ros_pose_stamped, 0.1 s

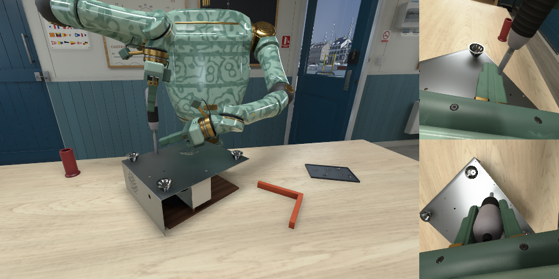R 388 -212 255, 7 -19 -98, -99 -9 -5, 31. L 423 -180 157, -15 -93 -32, -99 16 1, 0. Base. Camera 980 -120 364, -93 13 -35, 14 99 -1
right_pose: {position: {x: 0.3882, y: -0.2116, z: 0.2552}, orientation: {x: 0.734, y: -0.672, z: 0.091, w: 0.049}}
right_gripper: {position: 0.0308}
left_pose: {position: {x: 0.4232, y: -0.1803, z: 0.1566}, orientation: {x: 0.529, y: -0.618, z: 0.374, w: 0.445}}
left_gripper: {position: 0.0000}
base: {forward: 0.0000, left: 0.0000, turn_left: 0.000}

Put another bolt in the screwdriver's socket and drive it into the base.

right_pose: {position: {x: 0.3867, y: -0.2112, z: 0.2556}, orientation: {x: 0.733, y: -0.672, z: 0.094, w: 0.049}}
right_gripper: {position: 0.0213}
left_pose: {position: {x: 0.4156, y: -0.1779, z: 0.1572}, orientation: {x: 0.521, y: -0.616, z: 0.380, w: 0.453}}
